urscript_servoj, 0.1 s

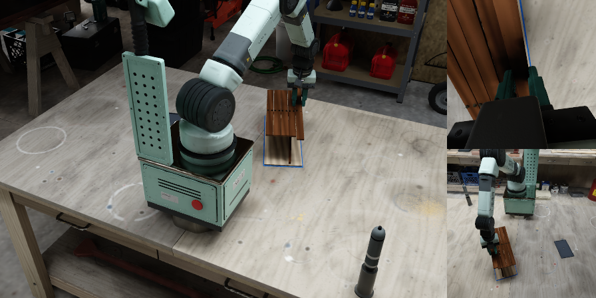R joints 15 48 7 95 -3 33 -30, 530 -117 138, 8 4 -100, 37 -93 -1, 23. Camera -927 -554 1003, 72 37 -58, 45 -89 -1
servoj([0.2676, 0.8393, 0.1168, 1.6626, -0.0592, 0.5710, -0.5210])
rq_move(192)

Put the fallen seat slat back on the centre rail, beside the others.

servoj([0.2691, 0.8423, 0.1167, 1.6600, -0.0597, 0.5711, -0.5223])
rq_move(255)
